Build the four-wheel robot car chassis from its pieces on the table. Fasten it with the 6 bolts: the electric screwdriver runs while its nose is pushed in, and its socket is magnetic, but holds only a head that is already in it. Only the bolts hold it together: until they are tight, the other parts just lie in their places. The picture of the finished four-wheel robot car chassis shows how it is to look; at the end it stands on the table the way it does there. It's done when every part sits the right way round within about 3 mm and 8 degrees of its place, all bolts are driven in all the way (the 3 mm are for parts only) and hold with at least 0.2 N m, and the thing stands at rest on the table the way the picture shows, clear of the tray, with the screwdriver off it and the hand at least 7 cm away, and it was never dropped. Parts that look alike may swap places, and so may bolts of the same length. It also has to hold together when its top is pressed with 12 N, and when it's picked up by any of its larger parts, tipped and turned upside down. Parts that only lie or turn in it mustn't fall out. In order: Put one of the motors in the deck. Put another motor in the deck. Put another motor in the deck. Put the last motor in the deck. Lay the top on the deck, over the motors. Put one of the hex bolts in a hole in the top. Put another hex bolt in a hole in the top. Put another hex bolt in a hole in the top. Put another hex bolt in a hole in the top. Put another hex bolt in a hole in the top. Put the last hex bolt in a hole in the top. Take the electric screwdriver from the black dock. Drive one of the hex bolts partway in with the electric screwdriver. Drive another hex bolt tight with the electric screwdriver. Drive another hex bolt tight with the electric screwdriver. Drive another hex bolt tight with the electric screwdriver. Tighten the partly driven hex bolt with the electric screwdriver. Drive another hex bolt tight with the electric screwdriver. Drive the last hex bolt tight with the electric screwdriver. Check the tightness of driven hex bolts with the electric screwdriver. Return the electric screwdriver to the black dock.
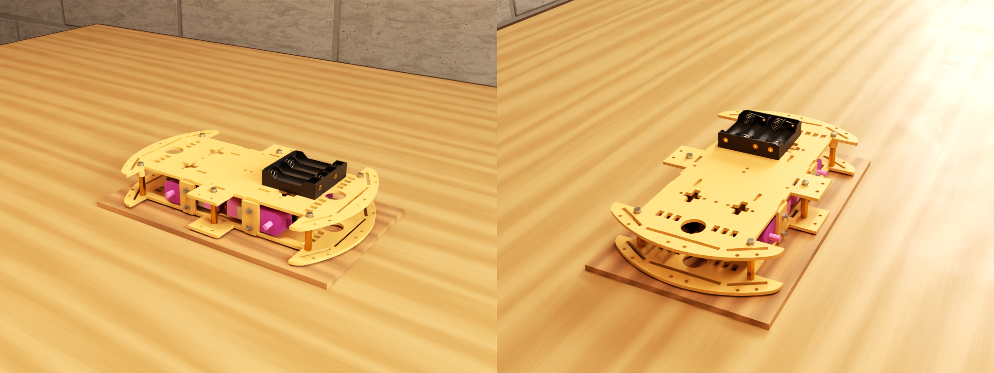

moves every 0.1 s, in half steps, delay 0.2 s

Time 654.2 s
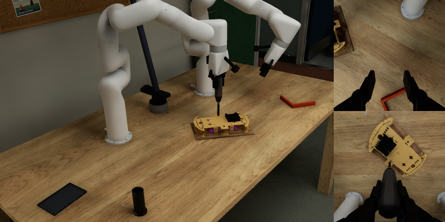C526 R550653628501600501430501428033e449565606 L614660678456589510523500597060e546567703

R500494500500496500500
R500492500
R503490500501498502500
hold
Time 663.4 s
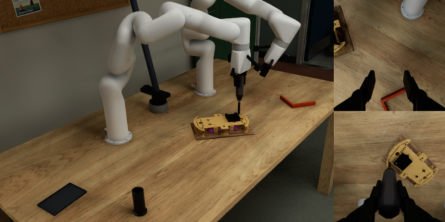C526 R575653629501600501429502429033e472575602 L614660678456589510523500597060e546567703

hold
hold
R494514502
hold
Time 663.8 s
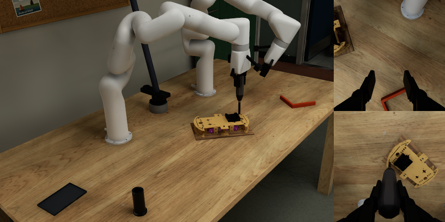C526 R575653629502600500429501430033e472575602 L614660678456589510523500597060e546567703

R496514498
hold
hold
hold
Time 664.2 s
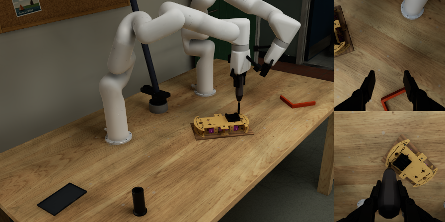C526 R575653630501600501429502429033e472575602 L614660678456589510523500597060e546567703

hold
hold
Re499498514
hold
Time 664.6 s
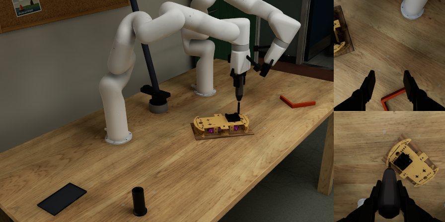C526 R575653629502600500429502429033e472575602 L614660678456589510523500597060e546567703

hold
hold
R495510507
R500504503500498500500
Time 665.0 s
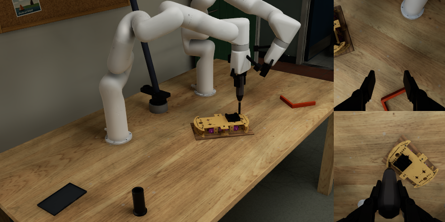C526 R575654629501600500429501430033e472575604 L614660678456589510523500597060e546567703

R499502498
R498500504501496502500
R500498503502496499500
R498498501502496499500
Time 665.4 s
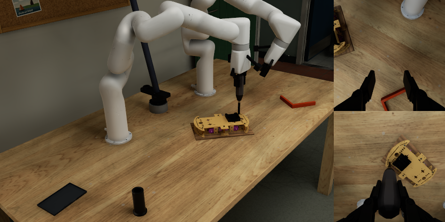C526 R575653629501600500430501429033e472575604 L614660678456589510523500597060e546567703

R500496500501496502500
hold
R501494502500498500500
R501494502500498500500
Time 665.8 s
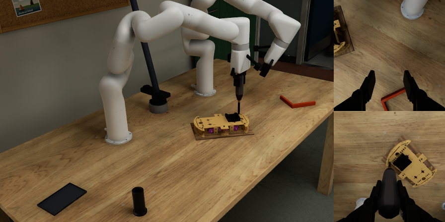C526 R575653629501600501432501427033e472575604 L614660678456589510523500597060e546567703

R501492502500496500500
R500492500
R500494500
R502492499499498498500
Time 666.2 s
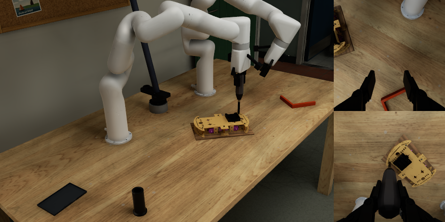C526 R575652629500600501434501425033e472575604 L614660678456589510523500597060e546567703

hold
hold
hold
hold
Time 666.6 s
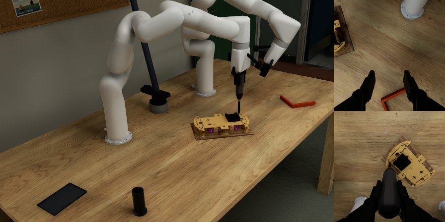C526 R575651629501600501434501425033e471575604 L614660678456589510523500597060e546567703

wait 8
R500492500
R500482500
R500476500
R500480500
R498488501
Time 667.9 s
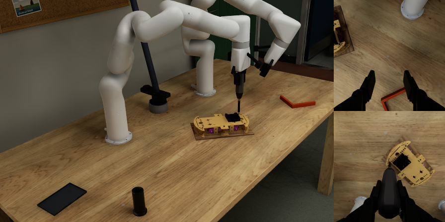C526 R575649629501600501434501425033e471574604 L614660678456589510523500597060e546567703

R498490501
R500488500
R500490500
hold
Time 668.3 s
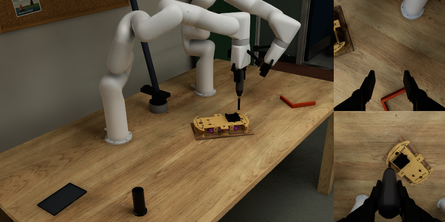C526 R575647629501600501434501425033e471574604 L614660678456589510523500597060e546567703

hold
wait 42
R500500500
R500508500
R498518501
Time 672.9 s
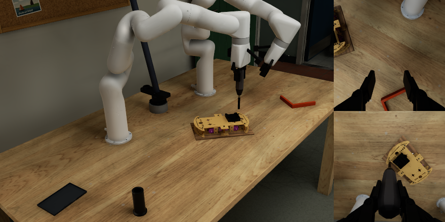C526 R575646629501600501434501425033e471574604 L614660678456589510523500597060e546567703

R498522501
R500520500
R502518499
R500520500
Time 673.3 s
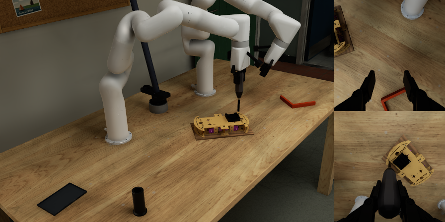C526 R575650630501600501434501425033e471574604 L614660678456589510523500597060e546567703

R500516500
R500510500
R500514500
R497512500
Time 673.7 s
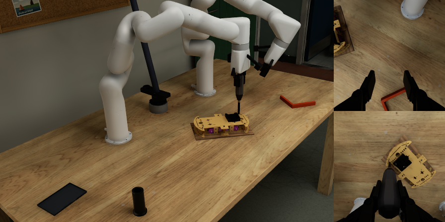C526 R575653630501600500434501425033e472575604 L614660678456589510523500597060e546567703

hold
R497510500
R497510500
hold
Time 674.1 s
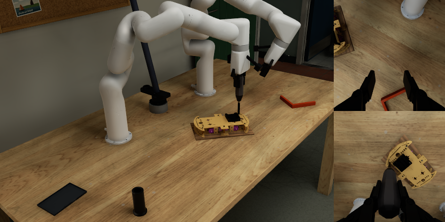C526 R575653629501600501435501424033e472575604 L614660678456589510523500597060e546567703

R497510500
hold
R497512500
hold
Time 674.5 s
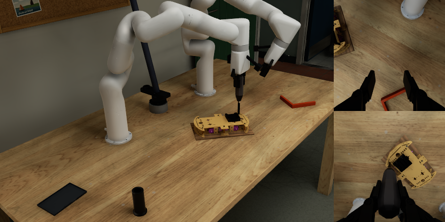C526 R575654629501600501435501424033e471575604 L614660678456589510523500597060e546567703

R497514500
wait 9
R497508500
R499502498501498502500
R500498500
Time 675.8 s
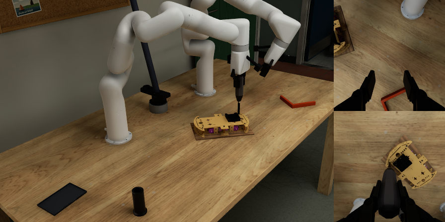C526 R575654629501600501434501425033e471575604 L614660678456589510523500597060e546567703

R501498502500498500500
R501496502500496500500
R500496500
R500494500502496499500
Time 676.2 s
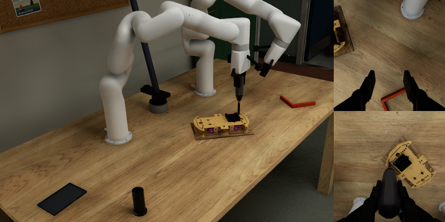C526 R575653629501600501435501424033e472575604 L614660678456589510523500597060e546567703

R500492503500496500500
hold
R501490502500498500500
R500488500
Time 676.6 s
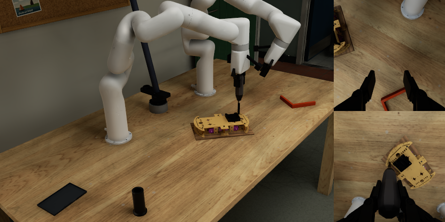C526 R575653630501600501438501422033e472575604 L614660678456589510523500597060e546567703

R500490500500498500500
R499496498500496500500
R499498498
hold
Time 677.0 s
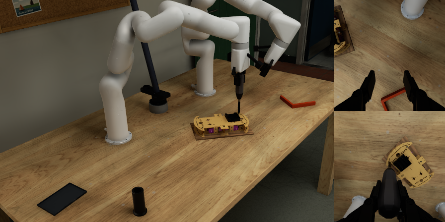C526 R575652630501600501439501421033e471575604 L614660678456589510523500597060e546567703

hold
R500498500
hold
hold
hold
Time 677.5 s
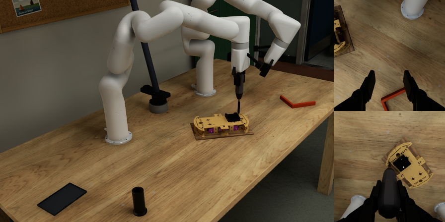C526 R575651630501600501440501420033e471575604 L614660678456589510523500597060e546567703

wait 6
R500490500
R500476500
R504464492
R505460475500504500500
R505468447501508502500
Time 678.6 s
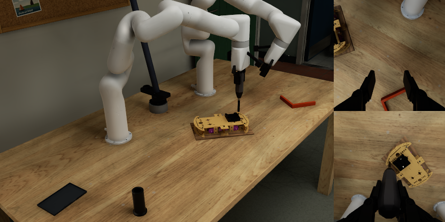C526 R575649629501600501440501420033e471574604 L614660678456589510523500597060e546567703

R509480423500514500500
R508492416500514500500
R506498425500512500500
R505500439500510500500
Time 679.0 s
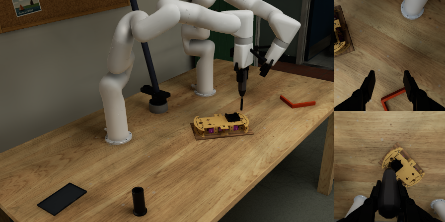C526 R576644616501600501434501425033e470574601 L614660678456589510523500597060e546567703

R505508452500508500500
R503516469
R503520485500502500500
R502516496
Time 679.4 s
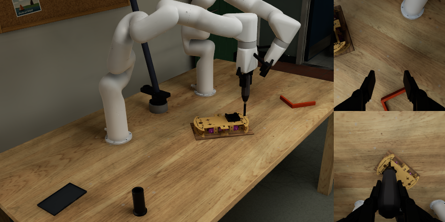C526 R577645606501600501430501429033e470574599 L614660678456589510523500597060e546567703

R500514500
R500510500
R501506502
R501504502
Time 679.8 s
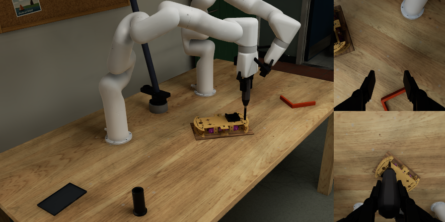C526 R577649605501600501429501429033e471575598 L614660678456589510523500597060e546567703

hold
hold
R500498500
hold
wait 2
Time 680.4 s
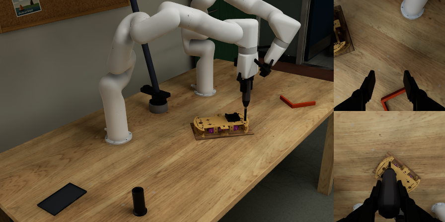C526 R578650605501600501429501429033e471575598 L614660678456589510523500597060e546567703

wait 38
R500502500
R497508500
R497512500
R500512500
R502510499
R498514501
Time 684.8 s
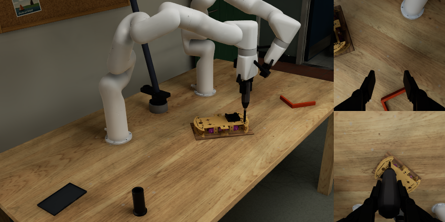C526 R577652605501600501429501429033e471575598 L614660678456589510523500597060e546567703

R497514500
R497518500
hold
R496512501
